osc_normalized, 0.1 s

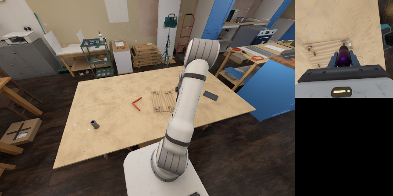R 470 -328 177, -1 -4 -100, -94 33 0, 35. Base. Head -19 48. Camera -1 125 824, 64 -21 -74, -32 -95 0

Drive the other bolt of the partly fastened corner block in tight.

[0.000, 0.000, -0.008, 0.000, 0.000, 0.000, 0.99, 0.000, 0.000, 0.000, 0.000, 0.000]
